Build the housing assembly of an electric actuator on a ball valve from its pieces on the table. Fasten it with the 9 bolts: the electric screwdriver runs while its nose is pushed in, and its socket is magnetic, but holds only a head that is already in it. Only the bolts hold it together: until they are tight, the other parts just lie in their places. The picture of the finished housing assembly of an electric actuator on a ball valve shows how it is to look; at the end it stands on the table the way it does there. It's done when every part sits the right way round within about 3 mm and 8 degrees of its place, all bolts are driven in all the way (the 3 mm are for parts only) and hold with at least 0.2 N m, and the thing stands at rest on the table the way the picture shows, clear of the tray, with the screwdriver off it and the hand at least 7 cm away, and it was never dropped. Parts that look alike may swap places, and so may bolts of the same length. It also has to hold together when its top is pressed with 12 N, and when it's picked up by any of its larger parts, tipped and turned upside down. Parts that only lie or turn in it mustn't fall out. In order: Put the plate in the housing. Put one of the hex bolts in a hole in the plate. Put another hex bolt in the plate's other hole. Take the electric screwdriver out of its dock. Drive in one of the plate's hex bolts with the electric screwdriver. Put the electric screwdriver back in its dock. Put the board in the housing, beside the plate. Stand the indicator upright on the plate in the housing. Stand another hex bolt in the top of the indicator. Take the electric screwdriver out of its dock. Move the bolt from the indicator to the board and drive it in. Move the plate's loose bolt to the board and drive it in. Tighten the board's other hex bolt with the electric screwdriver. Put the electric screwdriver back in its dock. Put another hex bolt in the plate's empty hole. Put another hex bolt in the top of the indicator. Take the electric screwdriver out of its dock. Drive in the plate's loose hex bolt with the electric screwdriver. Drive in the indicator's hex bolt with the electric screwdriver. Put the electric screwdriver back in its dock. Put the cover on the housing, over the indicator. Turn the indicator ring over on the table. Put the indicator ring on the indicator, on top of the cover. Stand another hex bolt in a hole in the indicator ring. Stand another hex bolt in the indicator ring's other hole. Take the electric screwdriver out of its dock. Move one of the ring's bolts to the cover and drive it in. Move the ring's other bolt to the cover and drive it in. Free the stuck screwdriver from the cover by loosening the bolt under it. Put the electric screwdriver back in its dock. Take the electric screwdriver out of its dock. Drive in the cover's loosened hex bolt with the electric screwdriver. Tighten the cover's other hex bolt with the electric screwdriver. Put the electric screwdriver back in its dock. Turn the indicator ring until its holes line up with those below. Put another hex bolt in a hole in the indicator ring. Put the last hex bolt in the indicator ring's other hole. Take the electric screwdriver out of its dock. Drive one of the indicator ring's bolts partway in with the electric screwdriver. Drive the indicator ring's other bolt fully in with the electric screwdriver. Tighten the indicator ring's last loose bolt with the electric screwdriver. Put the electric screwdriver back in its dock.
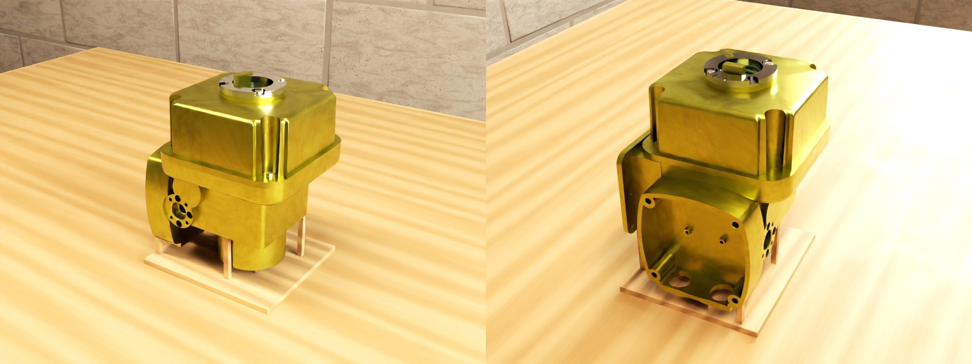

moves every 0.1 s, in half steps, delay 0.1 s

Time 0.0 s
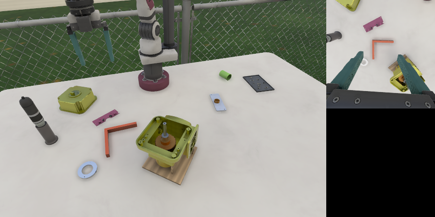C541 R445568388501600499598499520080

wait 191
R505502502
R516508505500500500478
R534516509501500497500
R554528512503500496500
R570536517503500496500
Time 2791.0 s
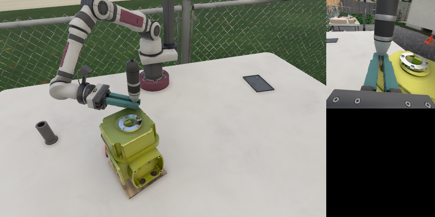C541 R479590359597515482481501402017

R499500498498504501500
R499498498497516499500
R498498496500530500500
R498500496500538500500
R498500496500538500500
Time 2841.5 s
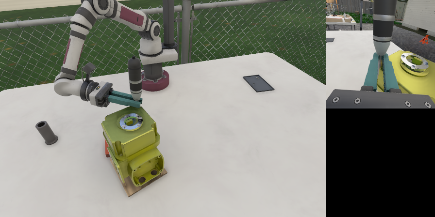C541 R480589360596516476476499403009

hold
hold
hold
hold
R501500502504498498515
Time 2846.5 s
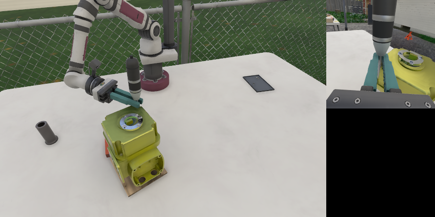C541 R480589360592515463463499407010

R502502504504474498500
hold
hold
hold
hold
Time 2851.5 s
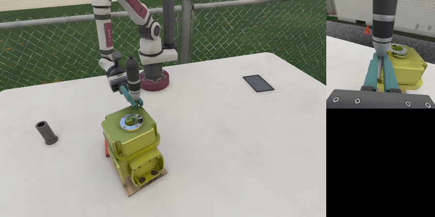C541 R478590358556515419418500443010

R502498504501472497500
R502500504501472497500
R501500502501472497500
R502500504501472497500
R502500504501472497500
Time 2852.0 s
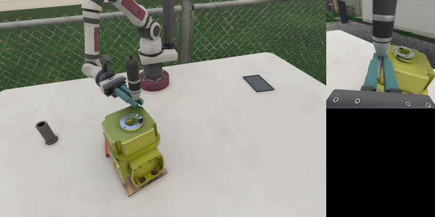C541 R479590359576515437436499423010

R502500504502472499500
R502500504502472499500
R502500504502472499500
R502500504501470497500
R502500504501470497500
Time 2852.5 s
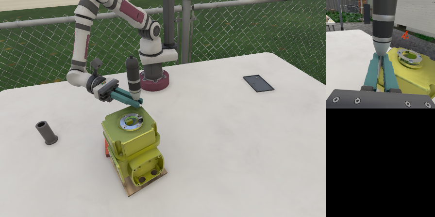C541 R480590360590516459459499409010

R502500504504472498500
R504500503504480498500
R503500501502490499500
hold
hold
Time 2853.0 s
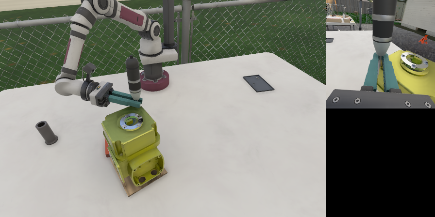C541 R480590361596516476476499403010

hold
R501500502504500498500
hold
hold
hold
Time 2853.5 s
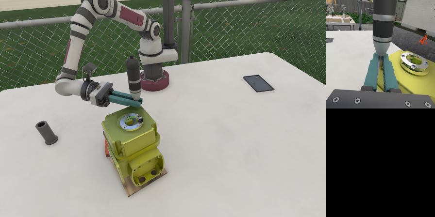C541 R480590361596515476476499403009

hold
R500500500504500498515
R500500500504500498507
hold
hold
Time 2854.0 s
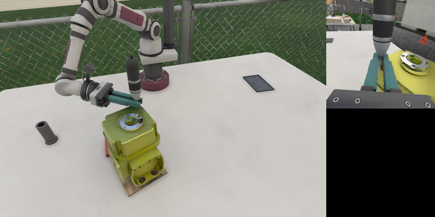C541 R480590361596515476476499403021

hold
hold
hold
R502500499500512500500
R501498497500526500500
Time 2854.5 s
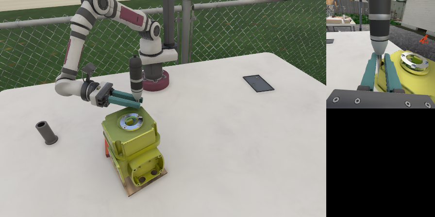C541 R480590360596515475475500403017

R500498496500536500500
R497500495500538500500
R497500495500538500500
R497500495500538500500
R497500495500538500500
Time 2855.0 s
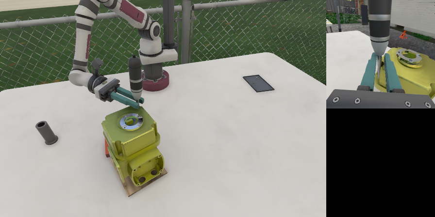C541 R480589359583514446445500417017

R495500496501538502500
R495500496501538502500
R496500497500538500500
R496500497500538500500
R496498497500536500500
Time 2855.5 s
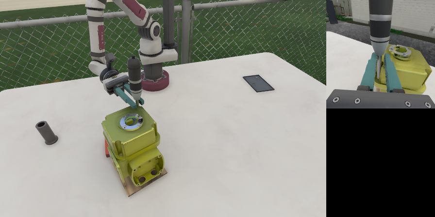C541 R479590358558515420419500441017

R495500496500536500500
R495500496500536500500
R496502497500526500500
R499500498500512500500
hold
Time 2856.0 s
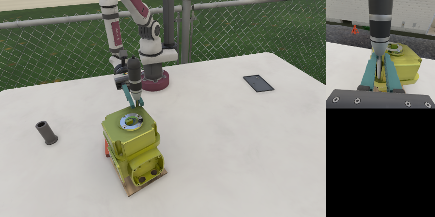C541 R477590358534515407406500466017

R500500500500500500483
hold
hold
hold
hold
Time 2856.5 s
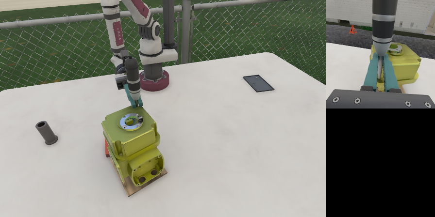C541 R478590358533515407406499466010

hold
hold
R500498500501490497500
R503498501501478497500
R503498501501472497500
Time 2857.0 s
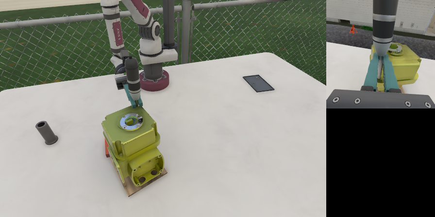C541 R478590358538515409408499461010

R503498501501472497500
R501498502501472497500
R501498502501472497500
R501498502501472497500
R503498501501472497500
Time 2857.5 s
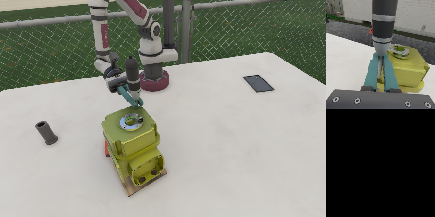C541 R479590358561515423422499438010

R503498501501472497500
R503498501501472497500
R501498502501472497500
R501498502501472497500
R502498504501472497500
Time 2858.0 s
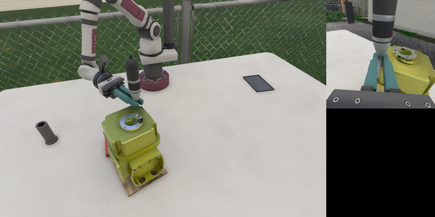C541 R479590359580515442441499419010

R502498504502472499500
R502500504502472499500
R502500504501472497500
R502500504501472497500
R502500504504472498500
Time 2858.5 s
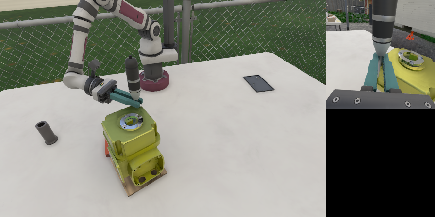C541 R480590360592515465465499406010

R503500501504480498500
hold
hold
hold
hold
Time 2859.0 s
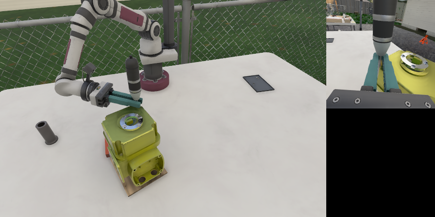C541 R480590361596515476476499403010

R500500500
hold
hold
hold
hold
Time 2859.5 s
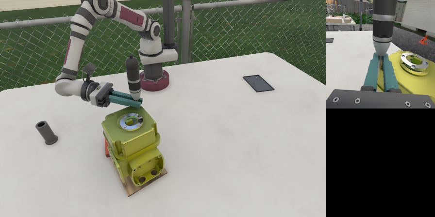C541 R480589361596515476476499403010

R500500500503500501514
R500500500503500501507
hold
hold
R500500500502508499500
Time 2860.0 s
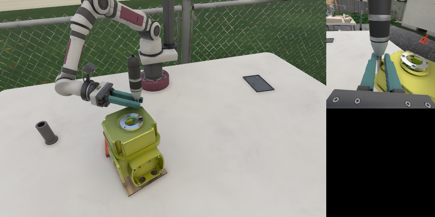C541 R480589361596515476476499403017

R501500497499522498500
R499498494499532498500
R497498495500536500500
R497498495501536502500
R498500496501536502500
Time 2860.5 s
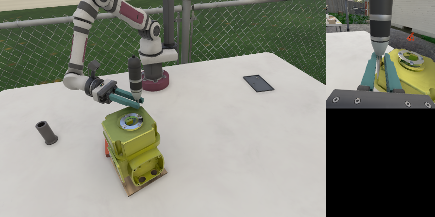C541 R480589360588515454454500411017

R498500496502536499500
R497500495500536500500
R497500495500536500500
R496500497500536500500
R496500497500536500500
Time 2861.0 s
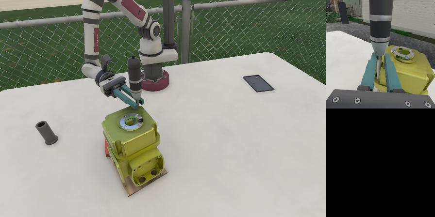C541 R479589358568515428427500432017

R496500497500536500500
R496500497500536500500
R496500497502536499500
R496500497500530500500
R497500499500516500500
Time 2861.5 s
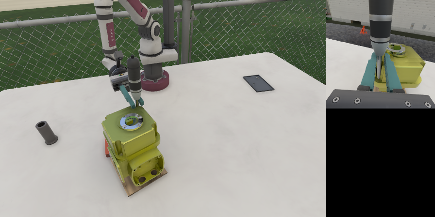C541 R478590358541515410409500459017

R499500498
hold
R500500500500500500483
hold
hold
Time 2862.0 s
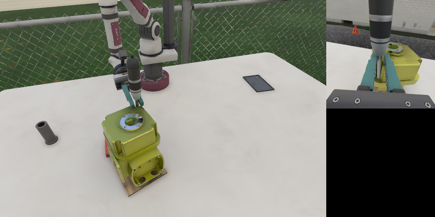C541 R478590358537515408407500463011

hold
hold
hold
R499500498501496497500
R502500499501484497500
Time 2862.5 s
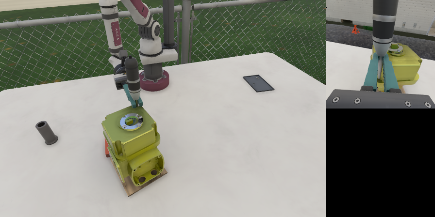C541 R478590358537515408407499463010

R502500499501476497500
R501500502501472497500
R501498502499472498500
R501500502502472499500
R501500502501474497500
